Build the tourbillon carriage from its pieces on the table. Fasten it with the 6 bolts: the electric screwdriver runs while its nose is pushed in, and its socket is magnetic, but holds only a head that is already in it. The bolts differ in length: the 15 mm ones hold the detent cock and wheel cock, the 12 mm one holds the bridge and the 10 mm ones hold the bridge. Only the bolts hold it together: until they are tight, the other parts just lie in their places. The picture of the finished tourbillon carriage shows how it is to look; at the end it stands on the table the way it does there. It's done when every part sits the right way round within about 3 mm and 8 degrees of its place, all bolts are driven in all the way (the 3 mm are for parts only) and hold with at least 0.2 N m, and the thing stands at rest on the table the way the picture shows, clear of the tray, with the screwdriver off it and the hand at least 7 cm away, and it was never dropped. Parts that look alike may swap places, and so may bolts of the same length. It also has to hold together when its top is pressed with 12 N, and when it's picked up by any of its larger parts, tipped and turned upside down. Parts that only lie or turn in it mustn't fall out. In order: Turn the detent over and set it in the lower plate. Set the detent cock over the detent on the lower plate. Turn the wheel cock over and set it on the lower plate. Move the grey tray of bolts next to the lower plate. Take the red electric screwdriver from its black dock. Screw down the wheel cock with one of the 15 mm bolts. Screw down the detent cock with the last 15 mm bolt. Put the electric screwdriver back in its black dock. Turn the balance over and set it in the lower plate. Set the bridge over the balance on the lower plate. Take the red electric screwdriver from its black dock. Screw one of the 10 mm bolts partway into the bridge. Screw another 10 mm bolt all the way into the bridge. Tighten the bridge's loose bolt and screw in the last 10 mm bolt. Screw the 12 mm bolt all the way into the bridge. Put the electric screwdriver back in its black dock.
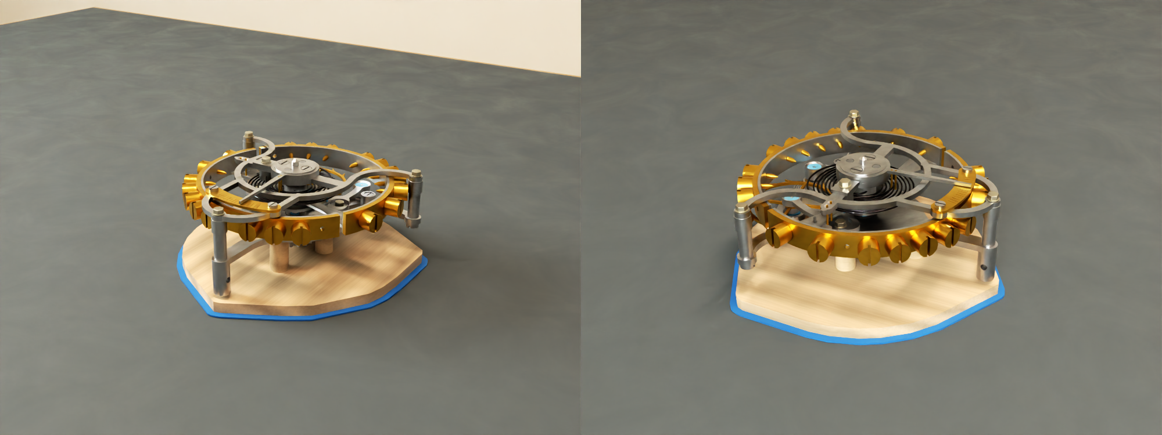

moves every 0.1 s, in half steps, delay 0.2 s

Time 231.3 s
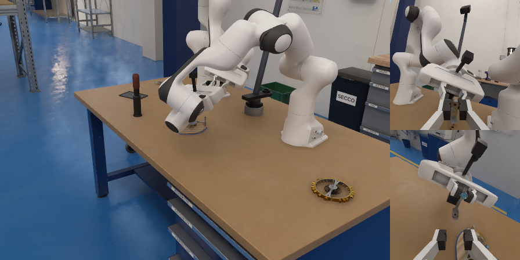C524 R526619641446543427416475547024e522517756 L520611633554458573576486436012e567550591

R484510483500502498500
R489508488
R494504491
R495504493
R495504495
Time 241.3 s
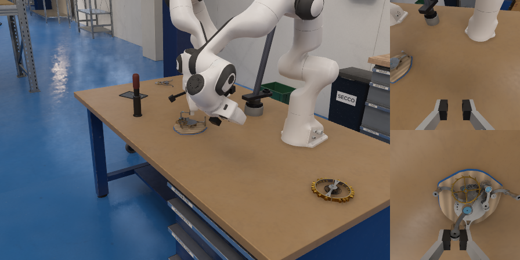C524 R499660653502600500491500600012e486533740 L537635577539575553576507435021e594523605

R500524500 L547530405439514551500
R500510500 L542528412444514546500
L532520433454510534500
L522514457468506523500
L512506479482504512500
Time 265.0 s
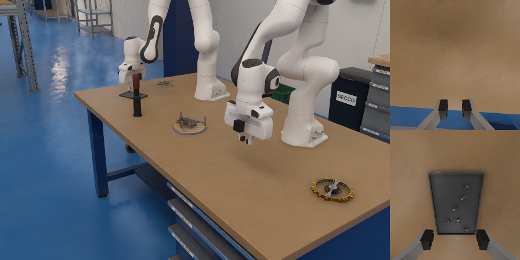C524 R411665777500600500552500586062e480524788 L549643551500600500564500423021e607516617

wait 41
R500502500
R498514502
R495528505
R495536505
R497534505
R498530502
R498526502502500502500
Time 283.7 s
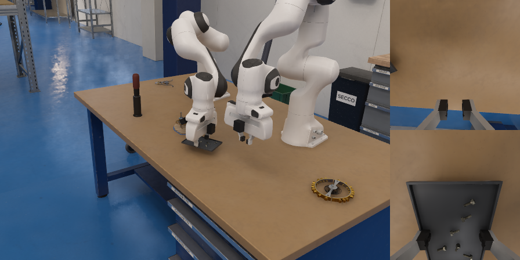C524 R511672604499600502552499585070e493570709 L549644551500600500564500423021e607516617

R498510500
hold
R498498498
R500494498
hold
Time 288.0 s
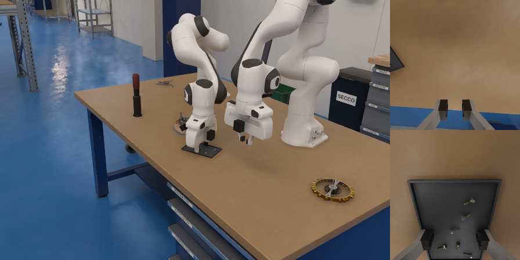C524 R511677603499600501552499585064e493573708 L549644551500600500564500423021e607516617

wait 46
R500498500
R502486500 L493496507500502500500
R500470500 L483488518500506500500
R494448503 L464478536500512500500
R486434511500500500503 L447470551500518500500
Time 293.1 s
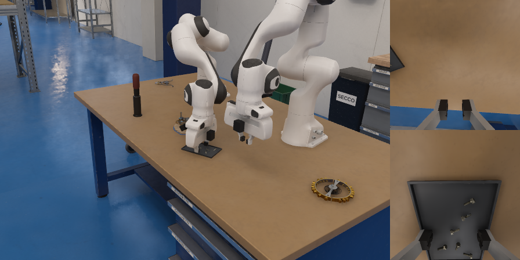C524 R511676603500600501552499586064e493571708 L548643552500600500563500422021e607515618

R471432530500502500500 L435468564500522500500
R457440553500504498500 L432472568500524500503
R441450571500504498496 L431480573500524500500
R433456576500504498494 L427486574500524500500
R432458579502504500500 L427496574500524500495
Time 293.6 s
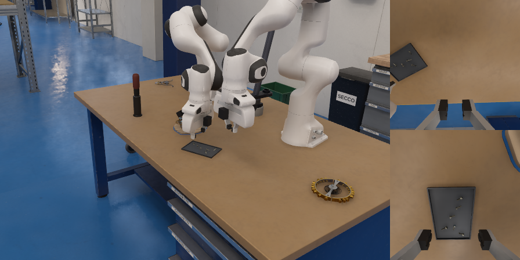C524 R504660611500600500553500585067e487554719 L533636567500600499548499412024e607514625

R430460579502506500500 L430510571502524500493
R433458576502506498500 L432524568502524500500
R433458576 L435540564500524500500
R436456578502504500500 L439552561500522502500
R436456580502506500503e504450571 L441560561500520502496
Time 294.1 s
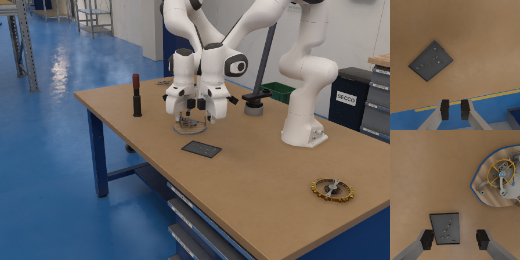C524 R487649631500600500557500582061e483538736 L515638585501600500529499404017e599517622

R434456580502506498500 L445562560500520502500
R432458579502506498497 L448560557500518502500
R434456578 L459548543500514502500
R435458582502504500497 L473534528500510502500
R435458582502506500500 L486516511
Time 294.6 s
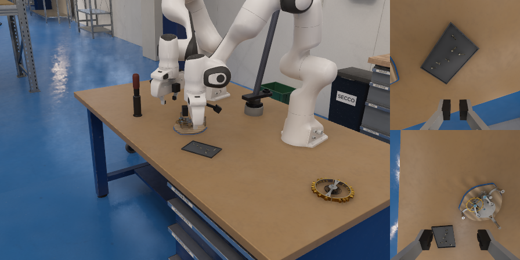C524 R470638651500600500560500580058e488525754 L501653600501600499511499401013e584524614

R435460582502506498500 L494506503
R434458580502506498500
R434458578502506500500 L500500500
R435458576500506500500
R434458578500506500497
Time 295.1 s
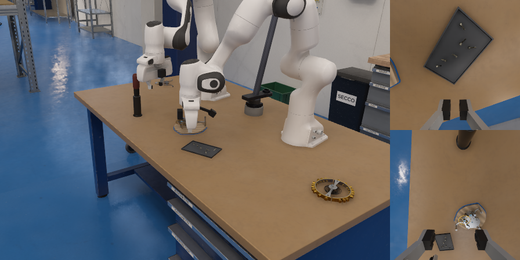C524 R453627672501600500564499577057e503517764 L498656603500600499508499400013e582526613

R434460578500506500507
R432460579
R437466576502504500500
R444472568502506500500
R460492547
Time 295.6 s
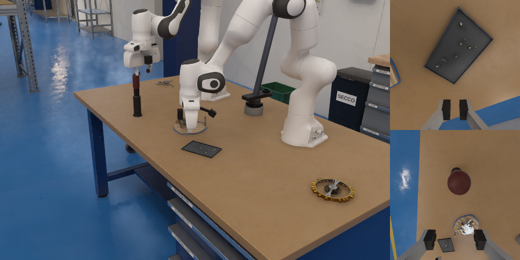C524 R436617692501600499567500574054e515514767 L498656603500600499508499400013e582526613

R478512525
R493520505
hold
hold
hold
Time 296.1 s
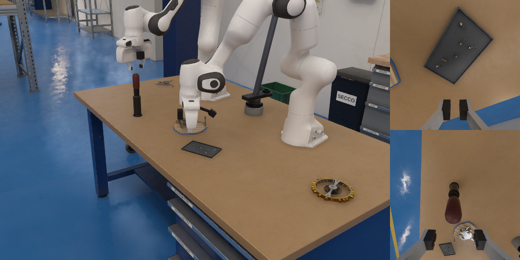C524 R429617701501600500569499573054e513514768 L498656603500600499508499400013e582526613

R502500500
hold
R500500500
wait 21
R500502500
R498514500
R496528499
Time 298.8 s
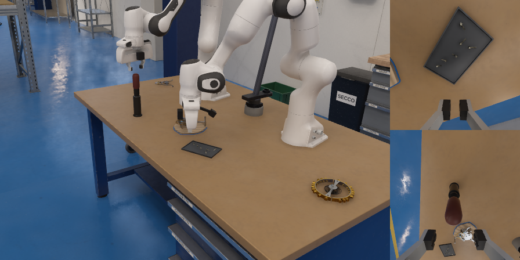C524 R429617701501600500569499573054e513514768 L498656603500600499508499400013e582526613

R496532499
R498528498
R498530500498500502500
R500536500
R500536500
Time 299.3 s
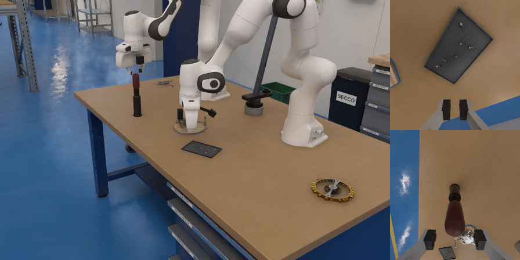C524 R428623700501600500569499573054e507515768 L498656603500600499508499400013e582526613

R502534500
R500526500
R500520500
R498514500
R500512502500500500460
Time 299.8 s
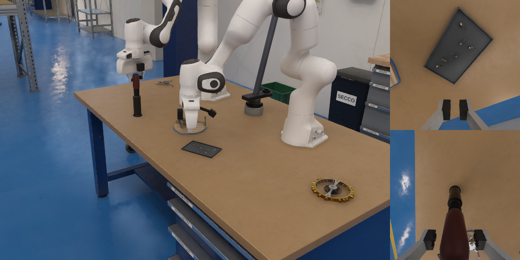C524 R428632700500600500569500573054e500516768 L498656603500600499508499400013e582526613

R500506500500500500460
R500502500500500500460
hold
R500500500500500500461
hold
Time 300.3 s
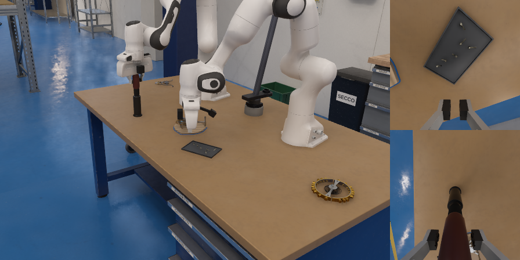C524 R428634700500600500569500573035e499517768 L498656603500600499508499400013e582526613

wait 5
Re507500493
hold
R500500500
hold
hold
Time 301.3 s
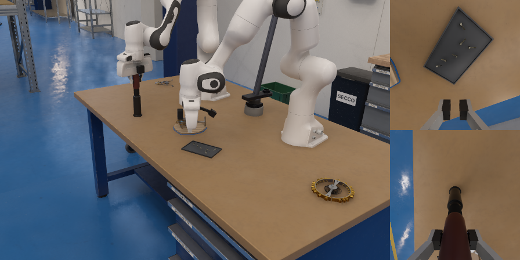C524 R428634700500600500569500573035e500517767 L498656603500600499508499400013e582526613

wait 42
L504502497500494500500
L509504494500482500500
L520506488500462500500
L531508482500440500504
L540514476500422500500
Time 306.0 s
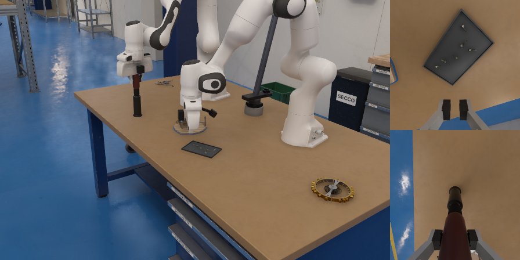C524 R428634700500600500569500573035e500517767 L500657602500600499522499402013e583525613

L542518475500416500500
L544518475500414500500
L542518473500414500500
L536526477500422500500
L531538480500436498500
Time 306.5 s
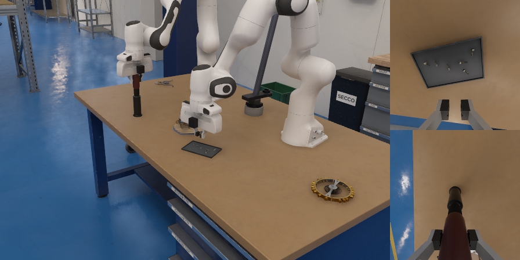C524 R428634700500600500569500573035e500517767 L510661595500600499583500444017e584524615

L520542486500458498503
L509538492
L502526500500498500496
hold
hold
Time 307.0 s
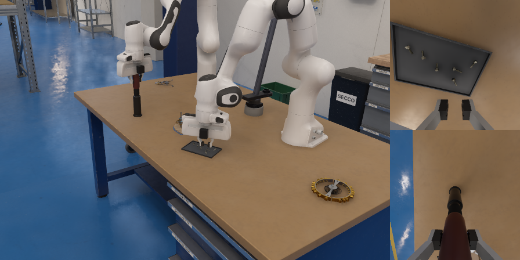C524 R428634700500600500569500573035e500517767 L515670592501600500597499474020e579528612

hold
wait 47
L500502500500498500494
L502506500500490500500
L502512502500480500500
L503514504500474500500
